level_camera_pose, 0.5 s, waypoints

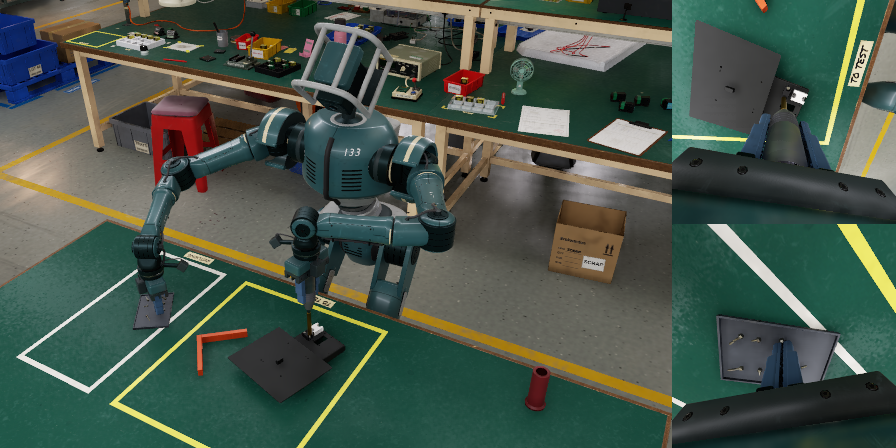R -504 1187 1450, 1 100 0, 47 0 -88, 2. L -78 1028 1311, 0 100 1, 63 0 77, 37. Base. Camera 1202, 0 53 85, 100 1 0
R374797612501600500547500412002 L480757578500600501563500577037 B500500500

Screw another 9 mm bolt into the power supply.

R374797612501600500546500411000 L480758578499600500563500577000
